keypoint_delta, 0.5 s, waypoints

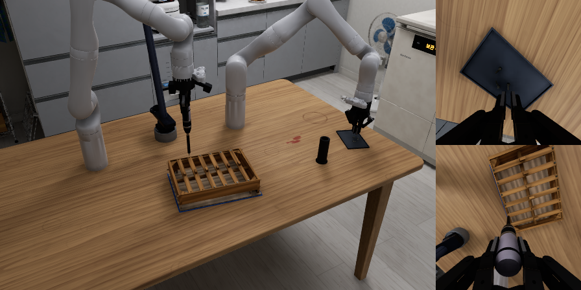R -123 685 1266, 1 100 1, -2 1 -100, 31. L 603 909 1515, 0 100 -1, -73 0 68, 8. Camera 955, -1 55 84, 100 1 0

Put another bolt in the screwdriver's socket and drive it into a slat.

R500506500500499490500499510 L499508500498499503504499497
